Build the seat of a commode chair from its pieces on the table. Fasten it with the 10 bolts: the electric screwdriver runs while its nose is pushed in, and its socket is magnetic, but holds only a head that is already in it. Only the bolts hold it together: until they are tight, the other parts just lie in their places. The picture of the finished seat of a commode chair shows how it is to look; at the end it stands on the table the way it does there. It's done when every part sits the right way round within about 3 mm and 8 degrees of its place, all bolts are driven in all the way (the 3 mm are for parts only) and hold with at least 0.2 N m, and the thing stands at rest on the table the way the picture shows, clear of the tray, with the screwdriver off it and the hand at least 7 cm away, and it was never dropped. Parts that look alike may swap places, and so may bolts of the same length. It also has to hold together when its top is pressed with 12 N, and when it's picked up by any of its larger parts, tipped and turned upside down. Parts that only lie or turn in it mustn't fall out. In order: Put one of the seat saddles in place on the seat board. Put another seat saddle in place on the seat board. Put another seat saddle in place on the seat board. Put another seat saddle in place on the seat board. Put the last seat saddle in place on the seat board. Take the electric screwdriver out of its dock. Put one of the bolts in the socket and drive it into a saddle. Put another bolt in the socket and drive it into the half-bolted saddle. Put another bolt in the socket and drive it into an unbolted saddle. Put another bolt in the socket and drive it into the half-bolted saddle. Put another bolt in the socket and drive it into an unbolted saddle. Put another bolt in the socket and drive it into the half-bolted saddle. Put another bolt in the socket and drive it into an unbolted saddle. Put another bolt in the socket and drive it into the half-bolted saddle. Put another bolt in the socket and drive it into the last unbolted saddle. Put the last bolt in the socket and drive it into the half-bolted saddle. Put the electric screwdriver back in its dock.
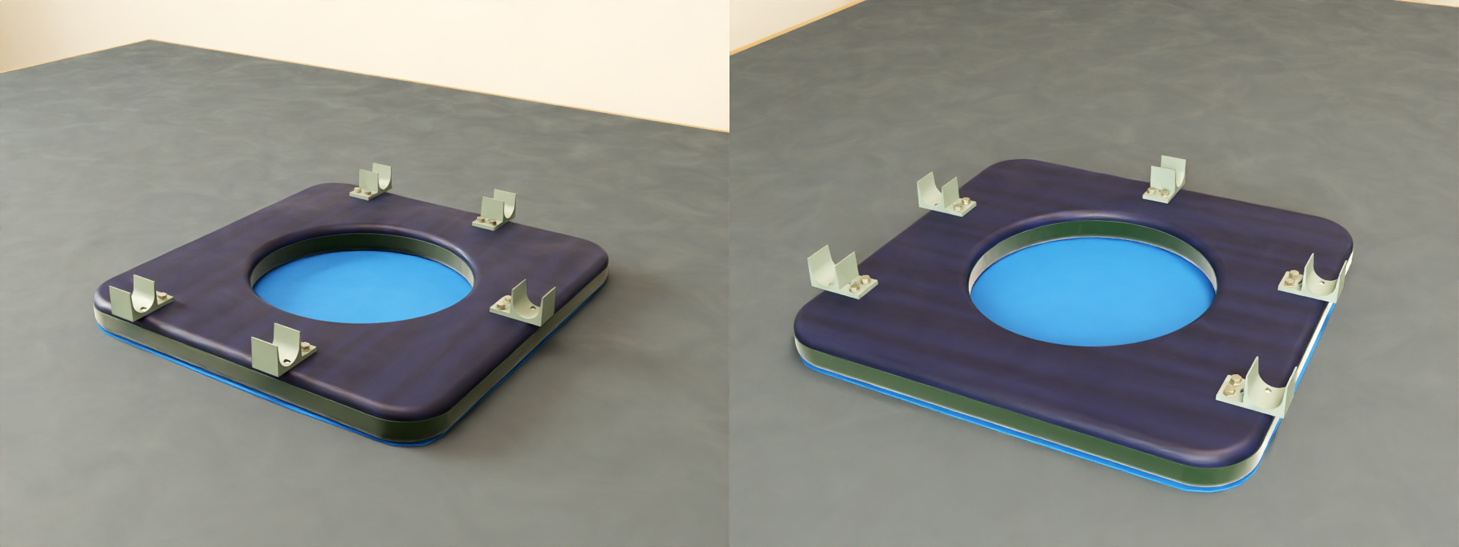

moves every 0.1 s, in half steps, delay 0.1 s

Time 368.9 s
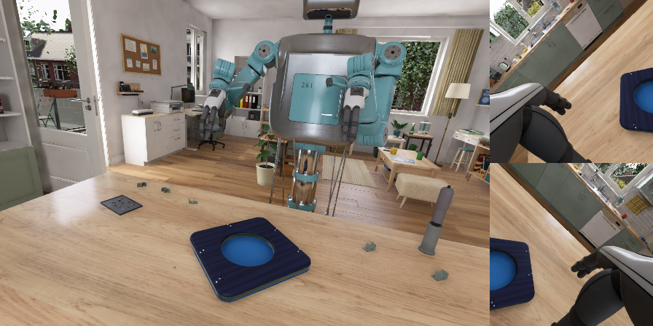C518 R477536447500600501469501405096t515488623i521606624m504606625e475524532 L575527424500600500531500595096t515512623i521394624m504394625e622534472

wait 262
E495497
E474486
E442470
E410454
E392444
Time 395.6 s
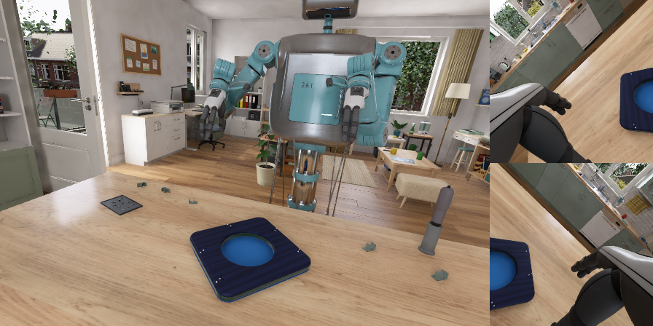C518 R477536447500600501469501405096t515488623i521606624m504606625e475524532 L575527424500600500531500595096t515512623i521394624m504394625e622534472

E393444
E413455
E447472
hold
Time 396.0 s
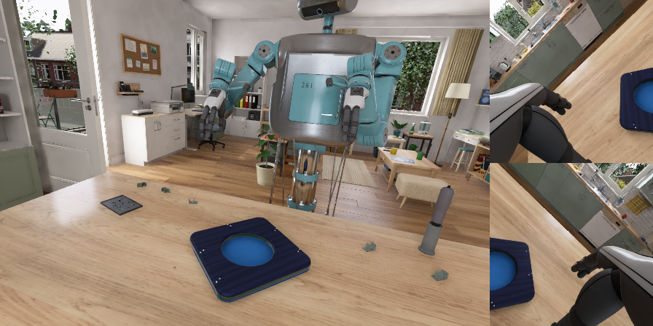C518 R477536447500600501469501405096t515488623i521606624m504606625e475524532 L575527424500600500531500595096t515512623i521394624m504394625e622534472

hold
hold
hold
hold
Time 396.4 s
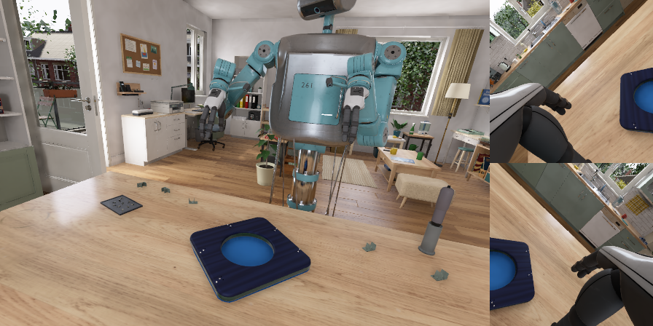C518 R477536447500600501469501405096t515488623i521606624m504606625e475524532 L575527424500600500531500595096t515512623i521394624m504394625e622534472

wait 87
E509500
E532500
E563500
E596500
E623500
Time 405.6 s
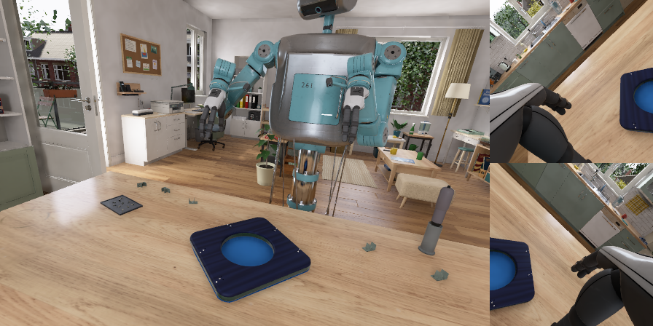C518 R477536447500600501469501405096t515488623i521606624m504606625e475524532 L575527424500600500531500595096t515512623i521394624m504394625e622534472

E641500
E649500
E645500
E630500
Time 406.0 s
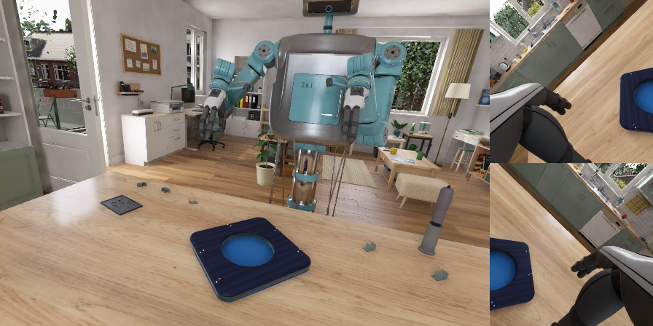C518 R477536447500600501469501405096t515488623i521606624m504606625e475524532 L575527424500600500531500595096t515512623i521394624m504394625e622534472

E605500
E572500
hold
hold
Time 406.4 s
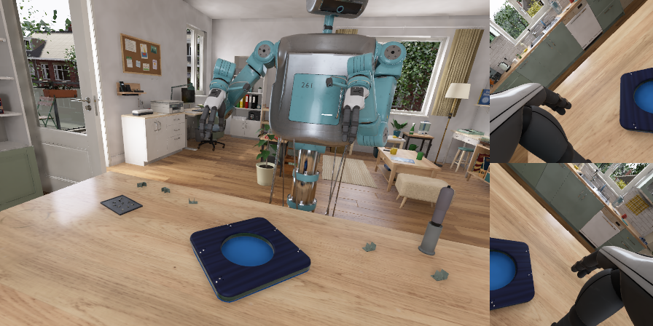C518 R477536447500600501469501405096t515488623i521606624m504606625e475524532 L575527424500600500531500595096t515512623i521394624m504394625e622534472

hold
hold
hold
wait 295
R500504500 L500502500
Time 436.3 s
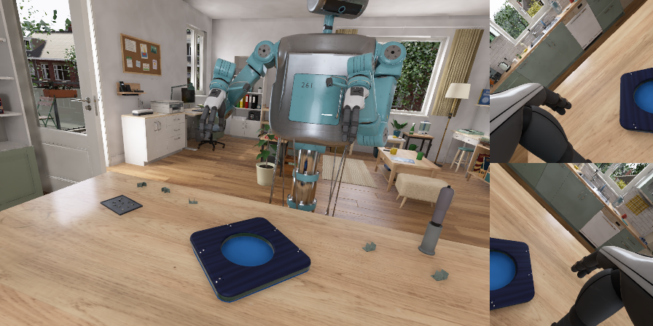C518 R477536447500600501469501405096t515488623i521606624m504606625e475524532 L575527424500600500531500595096t515512623i521394624m504394625e622534472

R500510500e498510501 L500510500e497512503
R500522500e496520499 L500522500e493524504
R500532500e494530498 L500532500e493534504
R500540500e494538498 L500540500e493542502
